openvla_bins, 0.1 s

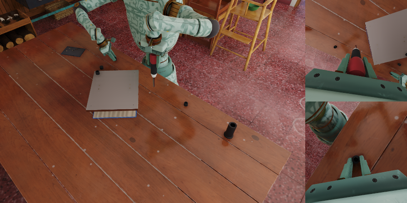R -269 -305 1565, 43 59 68, 4 74 -67, 22. L 5 -181 1066, 0 67 74, -88 -35 32, 37. Base. Camera 972, -1 -67 -74

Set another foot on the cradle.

128 127 126 128 128 128 46 128 128 128 128 128 128 0 128 128 128
